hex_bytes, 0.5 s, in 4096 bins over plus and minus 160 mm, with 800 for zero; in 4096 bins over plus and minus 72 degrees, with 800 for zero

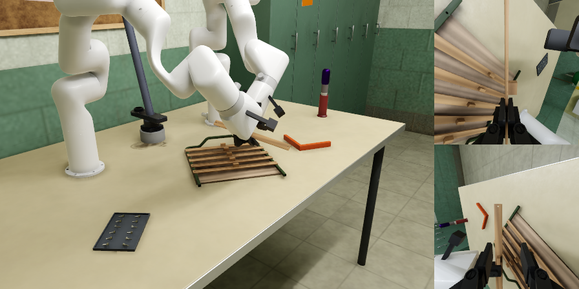R 103 343 952, 48 71 52, -48 71 -52, 44. L 77 368 1086, -47 73 -50, -39 -68 -62, 3. Camera 512, -1 37 93, 100 2 0

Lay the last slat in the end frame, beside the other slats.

80080080080080080081C8478958B97DB8018A7FFF
